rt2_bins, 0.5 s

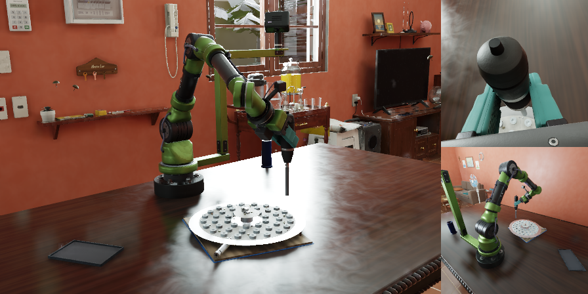R 424 82 984, -10 77 -63, 99 14 1, 37. Camera 1256 -786 1228, -77 60 -21, 62 79 -3

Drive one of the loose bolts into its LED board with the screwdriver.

0 142 109 106 134 131 117 183
